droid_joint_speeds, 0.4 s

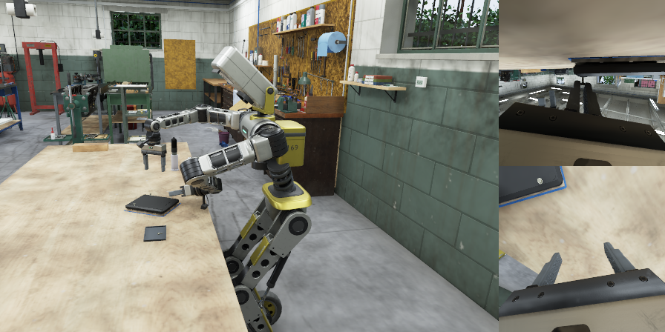R joints 92 54 -98 88 91 -84 -28, 489 -309 873, 0 -1 -100, 88 -48 0, 80. L joints 73 1 -125 106 -14 -81 -79, 408 -114 809, 84 -45 -30, 52 82 24, 8. Torso joints 353. Base. Camera 400 1490 1395, -20 -94 -28, -98 20 2

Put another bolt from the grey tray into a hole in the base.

[0.00, 0.00, 0.00, 0.01, 0.00, 0.00, 0.00, 0.27, 0.02, 0.01, 0.01, 0.03, 0.01, -0.01, -0.01, 1.00, 0.000, 0.000, 0.000, 0.000]
